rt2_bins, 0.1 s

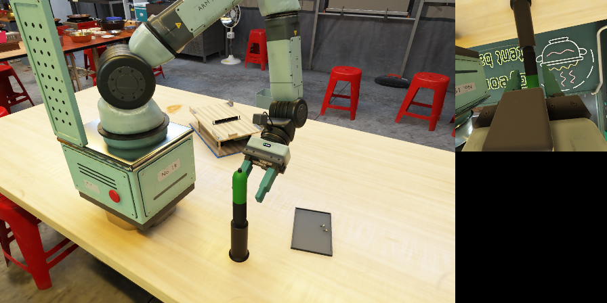R 34 -321 164, -87 0 -50, 0 -100 0, 46. Camera -430 -567 579, 72 46 -51, 54 -84 -1

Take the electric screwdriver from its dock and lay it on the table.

0 122 128 127 128 128 128 130
